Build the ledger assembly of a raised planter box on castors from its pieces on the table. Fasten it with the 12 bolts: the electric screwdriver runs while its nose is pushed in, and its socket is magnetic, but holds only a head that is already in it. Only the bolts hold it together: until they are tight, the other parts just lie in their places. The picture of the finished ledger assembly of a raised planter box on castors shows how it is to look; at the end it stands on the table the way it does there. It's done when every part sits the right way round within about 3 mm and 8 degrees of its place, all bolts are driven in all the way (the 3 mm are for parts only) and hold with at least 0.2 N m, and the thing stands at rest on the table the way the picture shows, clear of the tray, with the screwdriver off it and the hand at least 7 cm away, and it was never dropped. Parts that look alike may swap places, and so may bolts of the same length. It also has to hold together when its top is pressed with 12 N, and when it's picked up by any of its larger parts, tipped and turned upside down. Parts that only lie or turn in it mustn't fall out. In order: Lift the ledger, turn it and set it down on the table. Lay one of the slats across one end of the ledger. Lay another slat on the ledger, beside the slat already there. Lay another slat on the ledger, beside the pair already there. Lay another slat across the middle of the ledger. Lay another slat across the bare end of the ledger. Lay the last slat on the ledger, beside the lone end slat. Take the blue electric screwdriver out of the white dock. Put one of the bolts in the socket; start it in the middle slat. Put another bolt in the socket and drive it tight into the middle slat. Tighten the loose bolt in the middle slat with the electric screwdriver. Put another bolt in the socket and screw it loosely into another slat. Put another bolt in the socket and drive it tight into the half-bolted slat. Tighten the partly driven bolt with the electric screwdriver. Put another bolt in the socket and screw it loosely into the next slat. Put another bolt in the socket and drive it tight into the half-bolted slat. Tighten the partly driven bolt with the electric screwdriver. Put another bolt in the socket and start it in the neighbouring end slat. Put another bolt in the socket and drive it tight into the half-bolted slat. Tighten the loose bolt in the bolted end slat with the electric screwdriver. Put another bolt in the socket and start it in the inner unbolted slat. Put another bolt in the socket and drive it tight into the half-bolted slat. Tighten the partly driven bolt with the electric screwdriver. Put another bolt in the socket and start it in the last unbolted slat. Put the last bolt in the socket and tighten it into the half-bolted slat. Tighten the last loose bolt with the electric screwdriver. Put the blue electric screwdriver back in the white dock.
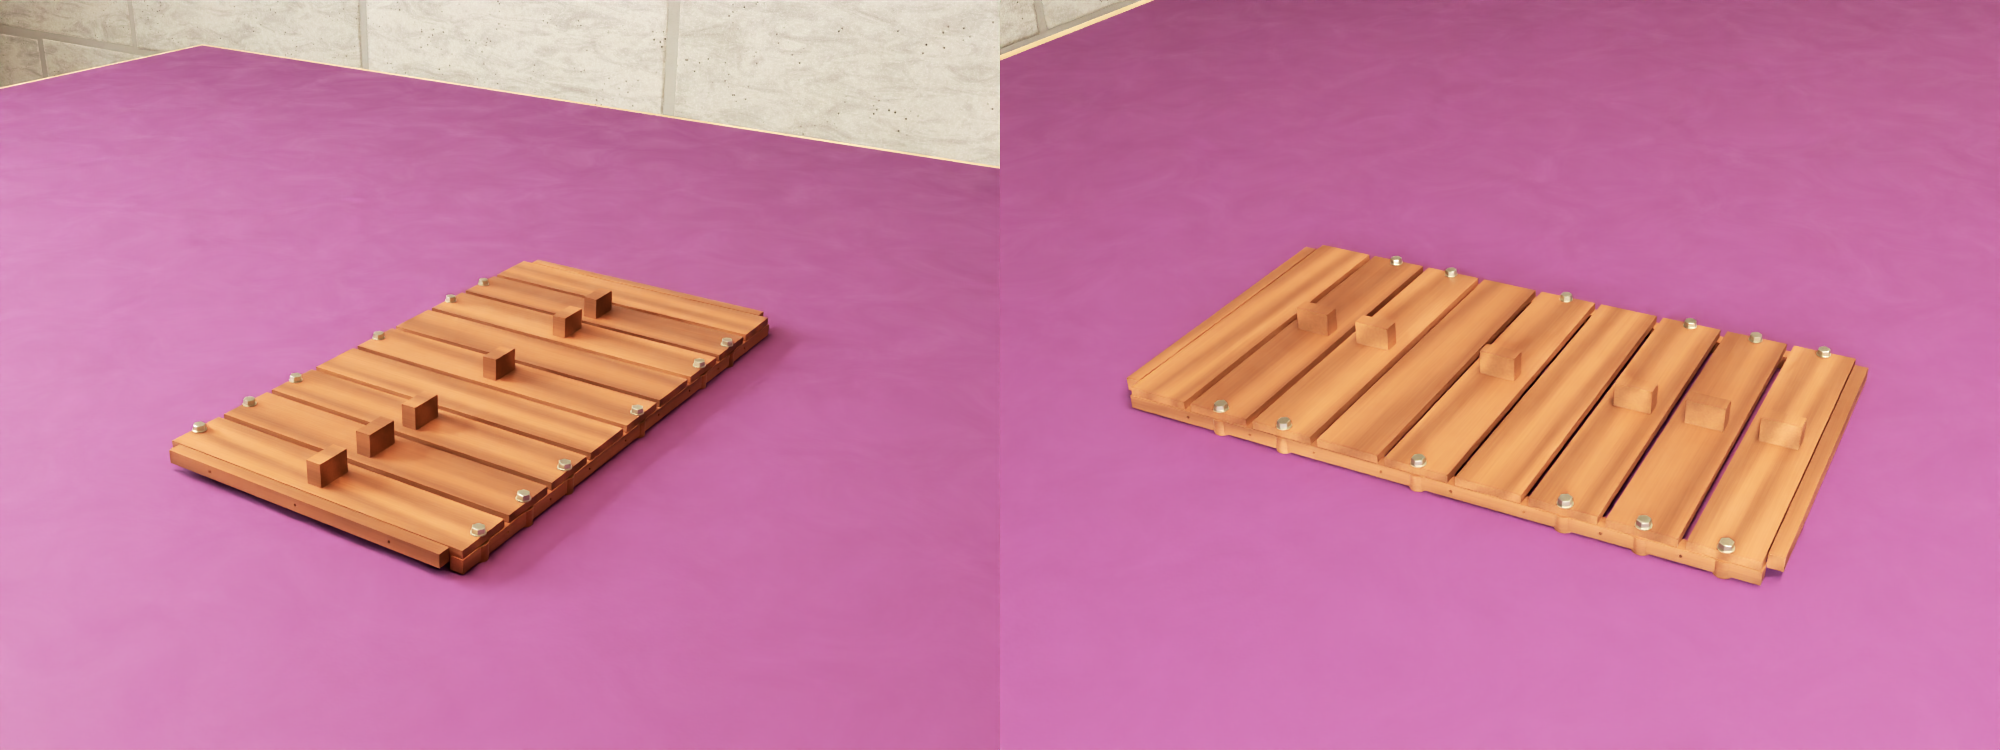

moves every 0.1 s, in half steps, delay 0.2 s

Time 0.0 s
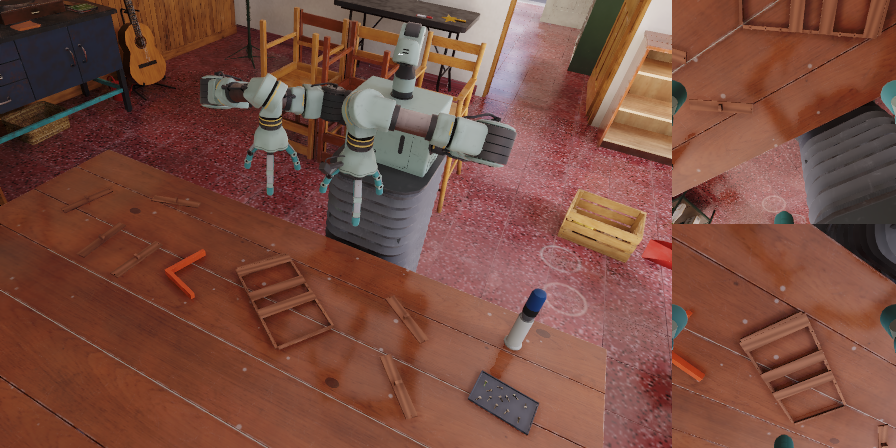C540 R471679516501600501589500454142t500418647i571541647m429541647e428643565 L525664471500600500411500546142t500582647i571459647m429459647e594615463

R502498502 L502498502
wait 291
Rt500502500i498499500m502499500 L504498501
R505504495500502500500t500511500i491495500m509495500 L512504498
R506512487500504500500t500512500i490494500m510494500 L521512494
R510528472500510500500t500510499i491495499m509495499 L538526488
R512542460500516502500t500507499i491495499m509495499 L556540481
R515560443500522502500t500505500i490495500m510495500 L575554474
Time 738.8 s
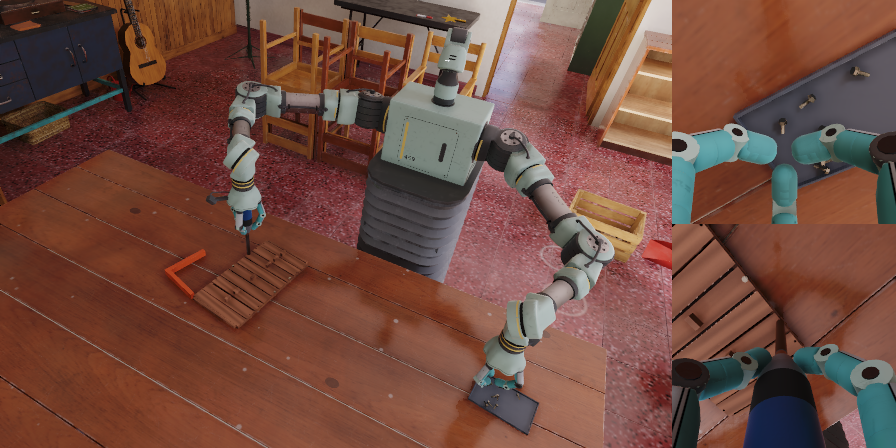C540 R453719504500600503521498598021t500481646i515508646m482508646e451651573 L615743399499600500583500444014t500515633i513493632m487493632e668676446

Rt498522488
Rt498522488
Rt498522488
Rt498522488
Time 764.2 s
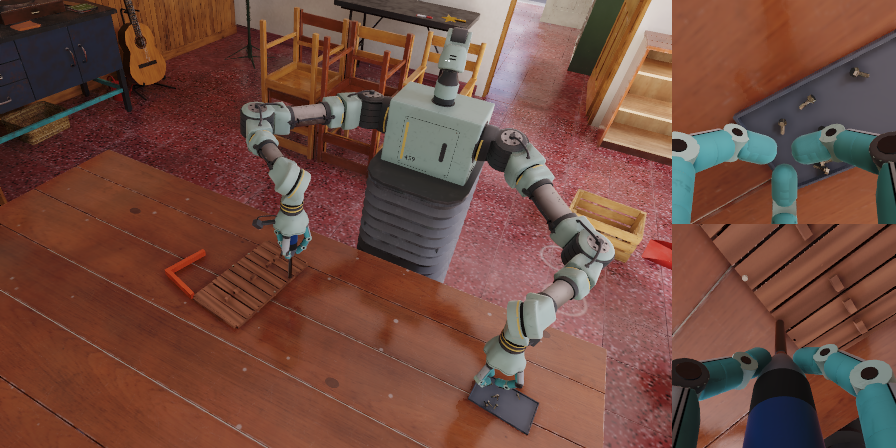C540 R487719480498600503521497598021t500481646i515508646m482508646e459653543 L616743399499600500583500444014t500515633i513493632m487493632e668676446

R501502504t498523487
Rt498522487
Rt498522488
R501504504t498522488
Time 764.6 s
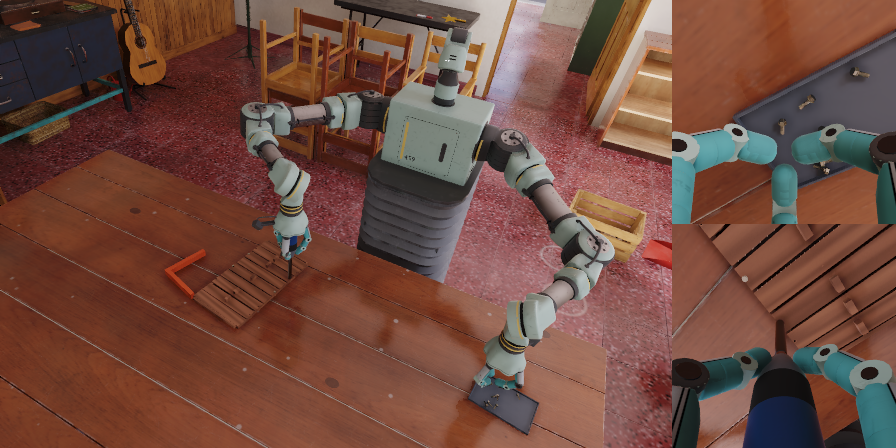C540 R486719480499600503521497598021t500481646i515508646m482508646e459653543 L616743399499600500583500444014t500515633i513493632m487493632e668676446

Rt498522488
R501506504t498522488
Rt498522488
R501506504t498522488
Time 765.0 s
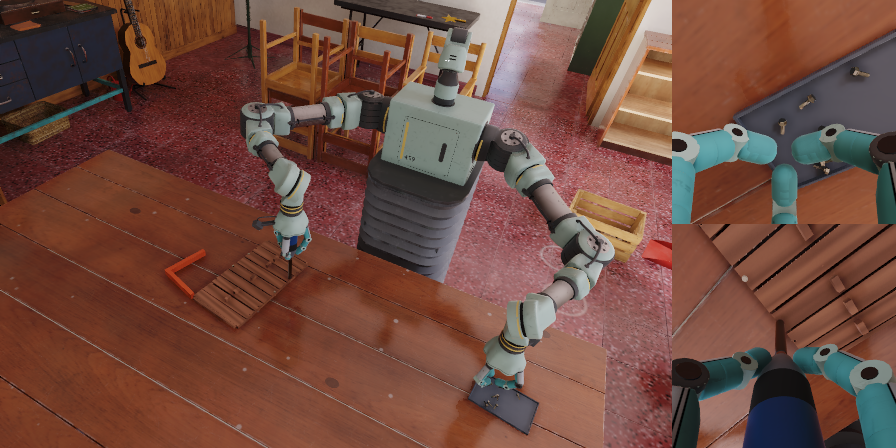C540 R487719480499600503521497598021t500481646i515508646m482508646e459653543 L616743399499600500583500444014t500515633i513493632m487493632e668676446

R501506504t498522488
Rt498522488
R501506504t498522488
Rt498522488
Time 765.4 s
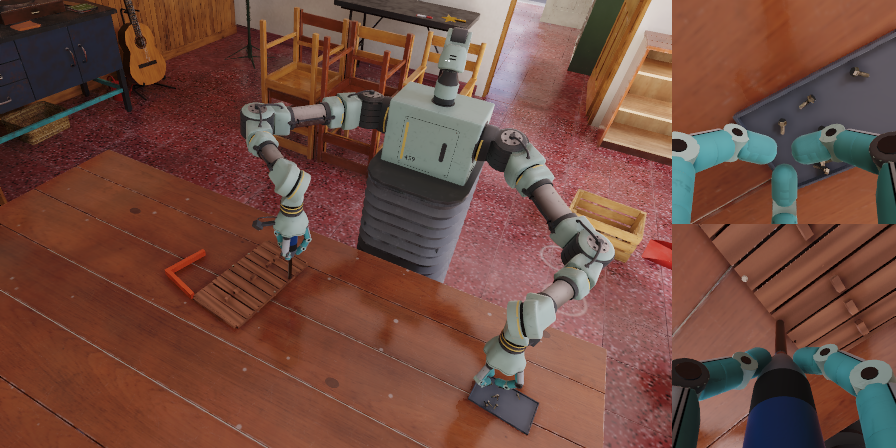C540 R487720480498600503521497598021t500481646i515508646m482508646e459654543 L616743399499600500583500444014t500515633i513493632m487493632e668676446

R499506504t498522488
Rt498522488
R499506504t498522488
Rt498522487
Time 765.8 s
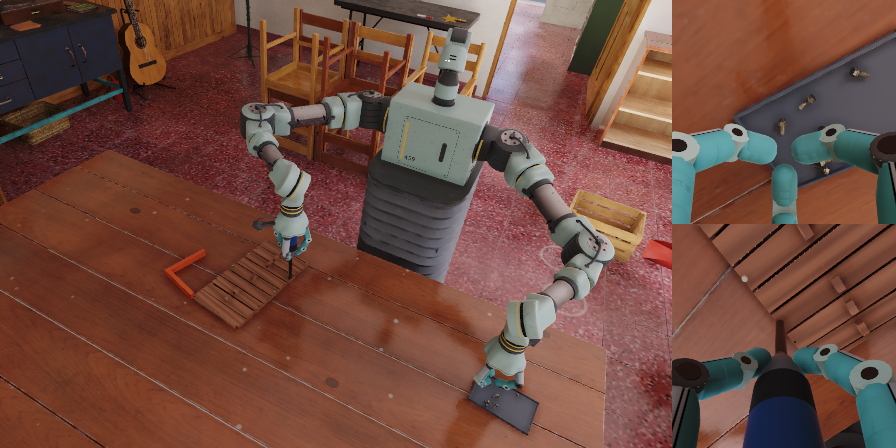C540 R487720480498600503521497598021t500481646i515508646m482508646e459654543 L616743399499600500583500444014t500515633i513493632m487493632e668676446

Rt498522488
Rt498522488
R501506504t498522488
Rt498522488
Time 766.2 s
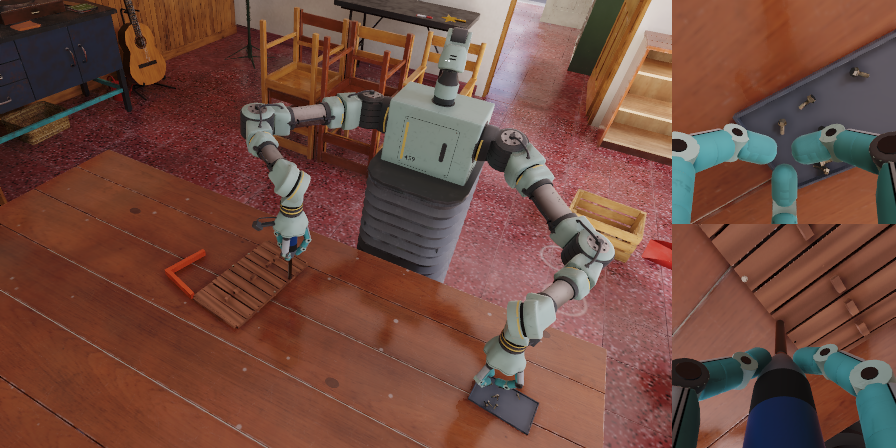C540 R487720480499600503521497598021t500481646i515508646m482508646e459654543 L616743399499600500583500444014t500515633i513493632m487493632e668676446

Rt498522488
R501506504t498522488
Rt498522488
R499506504t498522488
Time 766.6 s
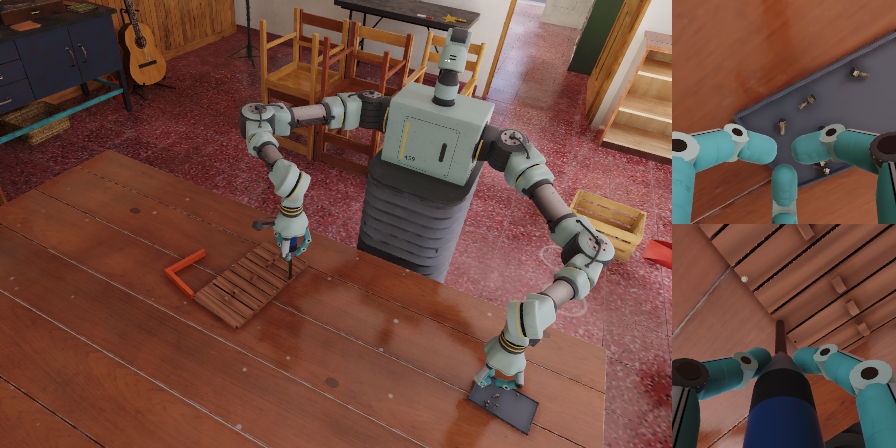C540 R487720480499600503521497598021t500481646i515508646m482508646e459654543 L616743399499600500583500444014t500515633i513493632m487493632e668676446

R499506504t498522488i480490488m527478478
Rt498521489i477494488m525475478
Rt498522488m522477481
R497502505t498522488m522477481
